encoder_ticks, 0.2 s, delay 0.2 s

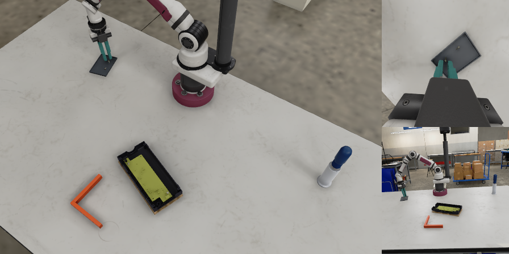R joints 84 48 95 -7 52 -164, 65 -402 26, 7 13 -99, 88 -48 0, 11. Camera 766 509 1086, -47 -32 -83, -56 83 0
3002,2591,3125,1967,2639,187,11

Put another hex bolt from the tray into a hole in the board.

3001,2602,3125,1972,2625,188,11
